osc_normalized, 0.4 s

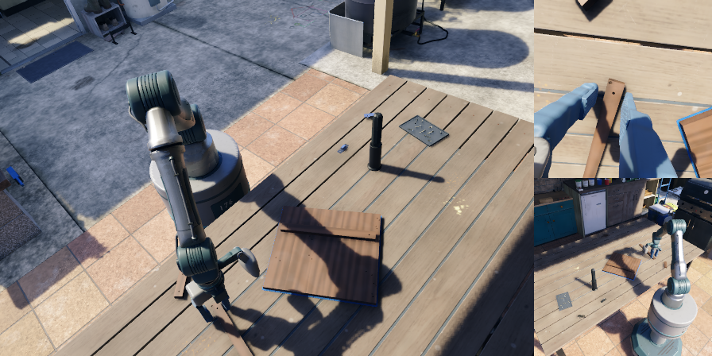R 512 -292 785, 0 0 -100, 18 98 0, 40. Base. Camera 1044 -436 1770, -57 40 -72, 69 71 -15

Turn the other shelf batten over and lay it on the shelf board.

[-0.004, -0.002, -0.043, 0.000, 0.000, 0.000, 0.12, 0.000, 0.000, 0.000]
